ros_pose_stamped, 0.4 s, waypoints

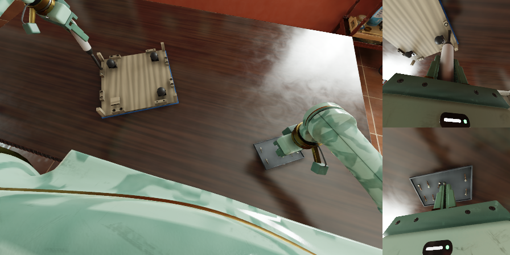R 385 -221 790, 0 0 -100, -58 82 0, 3. L 547 553 939, 31 -6 -95, 17 98 -1, 30. Base. Camera 136 17 1322, 42 13 -90, 29 -96 0
right_pose: {position: {x: 0.3848, y: -0.2213, z: 0.7899}, orientation: {x: -0.304, y: 0.953, z: -0.001, w: 0.001}}
right_gripper: {position: 0.0026}
left_pose: {position: {x: 0.5466, y: 0.5532, z: 0.9387}, orientation: {x: 0.085, y: 0.983, z: -0.017, w: 0.161}}
left_gripper: {position: 0.0296}
base: {forward: 0.0000, left: 0.0000, turn_left: 0.000}

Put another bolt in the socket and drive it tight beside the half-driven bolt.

right_pose: {position: {x: 0.3852, y: -0.2208, z: 0.7899}, orientation: {x: -0.304, y: 0.953, z: -0.001, w: 0.000}}
right_gripper: {position: 0.0055}
left_pose: {position: {x: 0.5464, y: 0.5538, z: 0.9347}, orientation: {x: 0.086, y: 0.984, z: -0.015, w: 0.157}}
left_gripper: {position: 0.0000}
